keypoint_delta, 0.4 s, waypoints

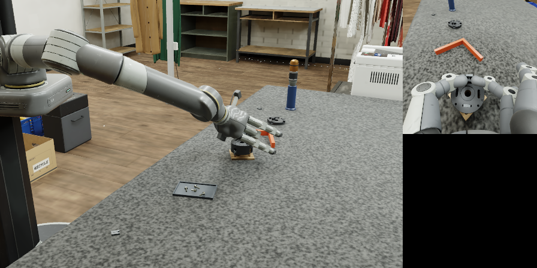R 158 510 1321, 53 58 62, 76 0 -65, 6, tips 0 -17 158, 30 106 170, 0 13 161, -30 108 169. Base. Camera 1339, 0 36 93, 100 0 0

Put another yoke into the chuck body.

R499490500505500495496500504t500504498i500499500m500495497r500498501
